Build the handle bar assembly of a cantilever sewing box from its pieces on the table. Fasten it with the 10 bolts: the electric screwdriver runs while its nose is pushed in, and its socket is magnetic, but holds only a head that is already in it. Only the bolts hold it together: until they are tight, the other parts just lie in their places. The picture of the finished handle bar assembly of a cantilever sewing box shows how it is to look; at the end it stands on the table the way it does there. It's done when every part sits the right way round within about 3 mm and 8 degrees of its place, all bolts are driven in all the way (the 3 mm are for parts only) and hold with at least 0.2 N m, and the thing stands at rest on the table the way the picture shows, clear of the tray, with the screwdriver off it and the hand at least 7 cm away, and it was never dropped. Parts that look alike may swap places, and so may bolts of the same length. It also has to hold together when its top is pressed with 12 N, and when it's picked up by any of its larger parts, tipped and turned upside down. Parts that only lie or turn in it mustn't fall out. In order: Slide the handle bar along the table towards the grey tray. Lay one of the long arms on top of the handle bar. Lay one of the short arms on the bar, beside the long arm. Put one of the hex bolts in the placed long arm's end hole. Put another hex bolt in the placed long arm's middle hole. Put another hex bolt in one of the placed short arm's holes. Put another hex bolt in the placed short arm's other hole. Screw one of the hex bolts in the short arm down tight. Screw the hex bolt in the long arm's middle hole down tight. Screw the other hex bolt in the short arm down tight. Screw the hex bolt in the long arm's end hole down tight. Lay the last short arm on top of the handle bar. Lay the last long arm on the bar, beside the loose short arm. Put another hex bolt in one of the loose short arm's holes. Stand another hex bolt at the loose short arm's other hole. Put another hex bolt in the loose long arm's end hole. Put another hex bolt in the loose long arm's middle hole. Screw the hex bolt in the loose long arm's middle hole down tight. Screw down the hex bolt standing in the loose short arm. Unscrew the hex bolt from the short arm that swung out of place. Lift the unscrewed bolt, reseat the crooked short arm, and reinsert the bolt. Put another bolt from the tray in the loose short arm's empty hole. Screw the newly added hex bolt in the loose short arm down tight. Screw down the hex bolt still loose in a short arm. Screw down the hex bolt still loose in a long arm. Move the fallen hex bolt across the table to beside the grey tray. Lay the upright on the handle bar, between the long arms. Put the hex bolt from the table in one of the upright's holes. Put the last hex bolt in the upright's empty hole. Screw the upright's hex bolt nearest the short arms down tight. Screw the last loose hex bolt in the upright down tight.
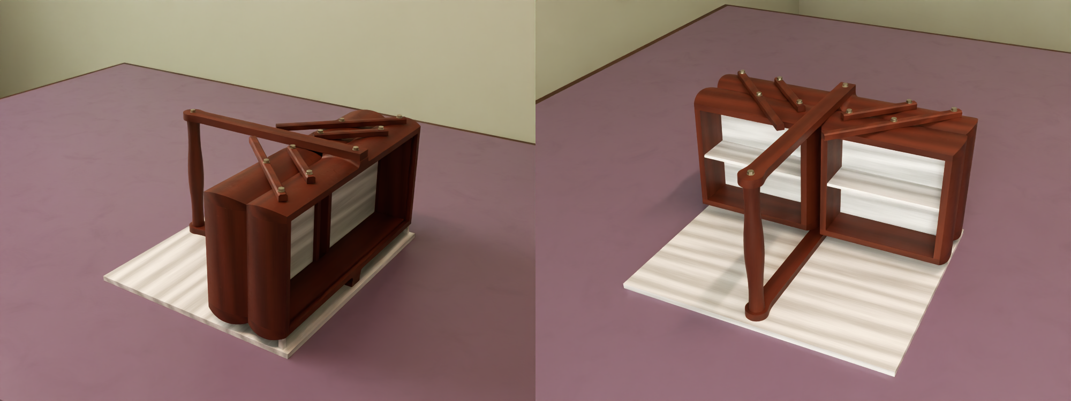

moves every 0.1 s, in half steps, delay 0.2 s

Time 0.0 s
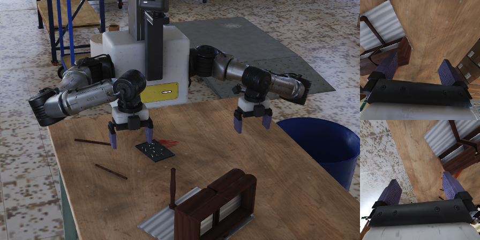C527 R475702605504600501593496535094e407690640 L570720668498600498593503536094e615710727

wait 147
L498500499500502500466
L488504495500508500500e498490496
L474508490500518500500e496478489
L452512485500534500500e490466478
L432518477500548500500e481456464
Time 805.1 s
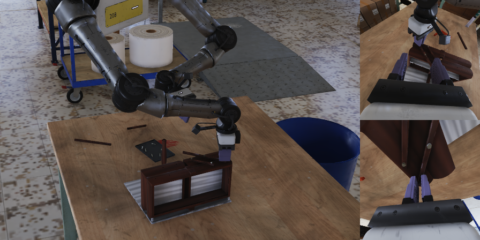C527 R547748663500600504463496593010e469678646 L521723692562538432426500432054e547683781

R501500498500382500500
R500500500499382502500
R500498500500382500500
R500498500500382500500
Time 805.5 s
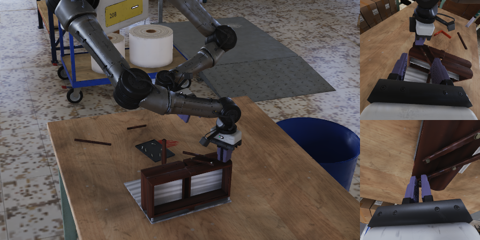C527 R546748663497600502405496530010e472674643 L521723692562538432426500432054e547683781

R500500500500382500500
R500500500500382500500e512480492
R500500500500382500500
R501498498500382500500
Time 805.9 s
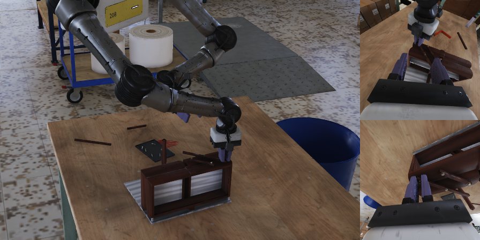C527 R545748662497600499411496455010e473670641 L520723692562538432426500432054e547683781

R500500500500382500490
R499500502500382500500
R500500500500386500500
R500500500500422500500e510486495
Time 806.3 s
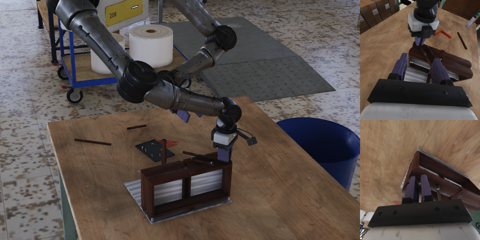C527 R546748660499600496489496401007e475667640 L520723692562538432426500432054e547683781

R502500501500468500500
hold
hold
hold
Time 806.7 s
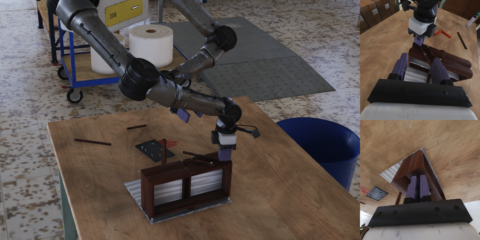C527 R546748660500600496514496401006e476665640 L520723692562538432426500432054e547683781

hold
hold
hold
hold
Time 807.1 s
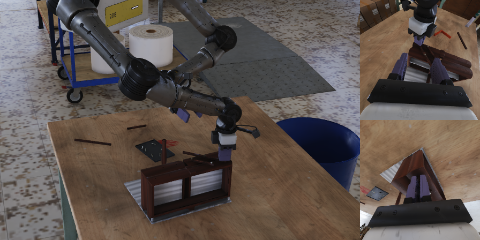C527 R546748660500600496514496401006e476665640 L520723692562538432426500432054e547683781

hold
hold
R502500501500512500500
R500500500500554500500
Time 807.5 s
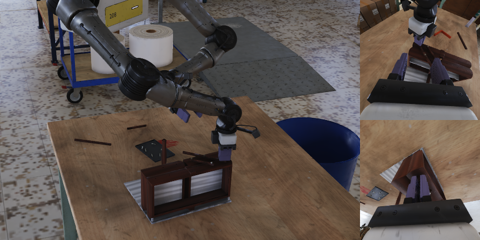C527 R546748660500600496512496401006e476665640 L520723692562538432426500432054e547683781

R500500500500596500500
R500500500500616500500
R500500500500620500500
R500500500500620500500
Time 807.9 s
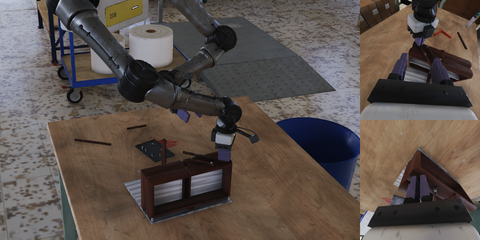C527 R545748660497600497454496411006e475668641 L521723692562538432426500432054e547683781

R500500500500618500500e493512505
R500500500500618500500
R500500500500620500500
R500500500500620500500
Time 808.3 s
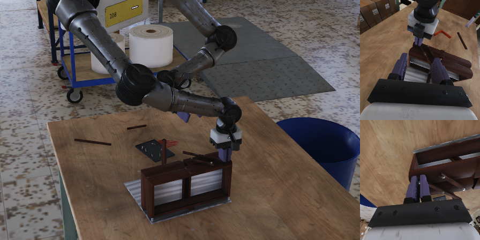C527 R545748662496600501400496491006e473671642 L521723692562538432426500432054e547683781

R500500500500618500500
R500500500500618500500e493514508
R499500502500620500500
R499500502502620501500
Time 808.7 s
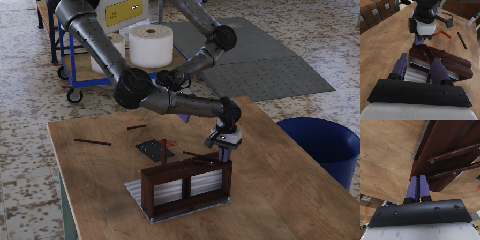C527 R547748663498600503423497564006e471675644 L521723692562538432426500432054e547683781

R499500502502620501500
R497500500502618501500
R497500500502618501500e492518512
R497500500502620501500
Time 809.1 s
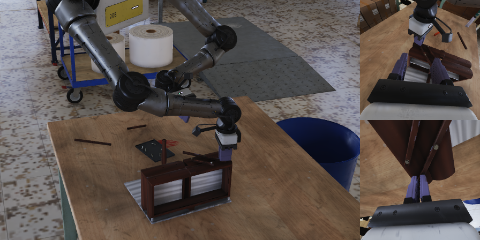C527 R548748663501600504502496600006e469680647 L521723692562538432426500432054e547683781

R497500500500620500500
R497500500500618500500
R496498502502618501500
R499500502502620501500e494516522
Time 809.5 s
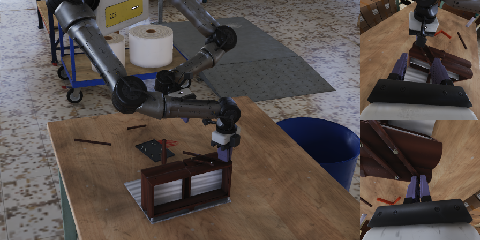C527 R549748661504600502579495561006e467684651 L521723692562538432426500432054e548683781

R499500502500620500500
R499498502500618500500
R500498500500618500500
R500500500500618500500e498514530
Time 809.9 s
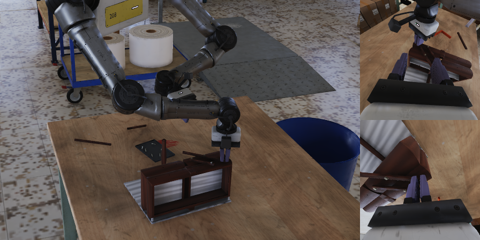C527 R548748660504600499597495475006e466688656 L521723692562538432426500432054e547683781

R500500500500598500515
R502500501500510500504
R502500501500424500500
R500500500500386500500
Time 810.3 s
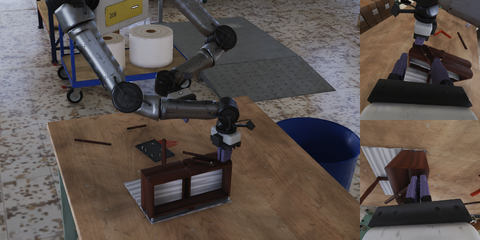C527 R547748659503600497570496428006e466690661 L521723692562538432426500432054e547683781

R500498500500380500500e505480464
R498500499500380500500
R500500497500380500500
R500500500500380500500
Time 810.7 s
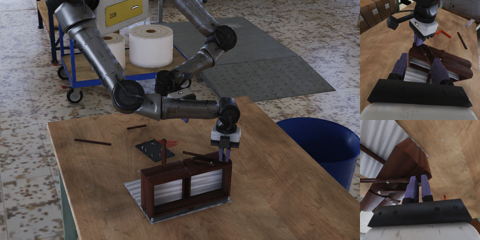C527 R549748661504600499600496507010e467686654 L520723692562538432426500432054e547683781

R500500503500382500500
R500500500502382501500e510476477
R500498500502380501500
R501498498500380500500
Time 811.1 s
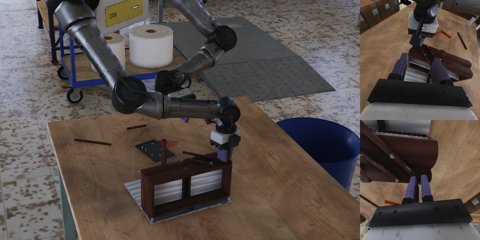C527 R548748662503600503547496588010e468682649 L520723692562538432426500432054e547683781

R500500500500380500500
R500500500500382500500
R501500498500382500500e512476484
R501500498500380500500
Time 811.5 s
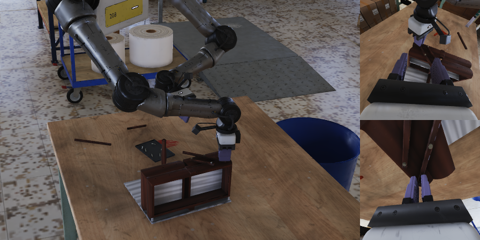C527 R547748663500600504471496596010e470678646 L521723692562538432426500432054e547683781

R500500500500380500500
R499500502500382500500
R500500500500382500500
R500498500500380500500
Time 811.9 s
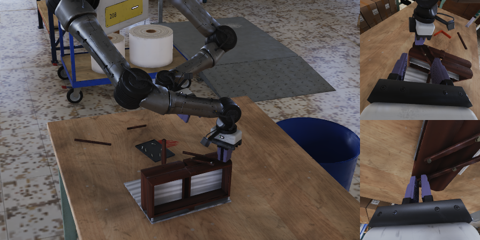C527 R545748663497600502404496526010e472674643 L520723692562538432426500432054e547683781

R500500500500380500500e511478491
R500500500500380500500
R501498498500382500500
R500500500500382500500
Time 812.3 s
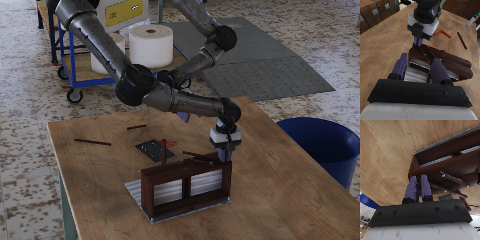C527 R545748661497600499414496450010e474669641 L521723692562538432426500432054e547683781

R500500500500382500490
R500500500500380500500
R500500500500392500500e511482496
R500500500500436500500
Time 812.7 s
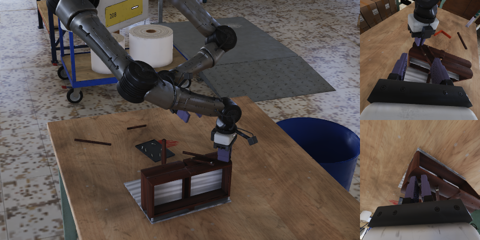C527 R546748660499600496485496401010e475667640 L521723692562538432426500432054e547683781

R502500501500478500500
R500500500
hold
hold
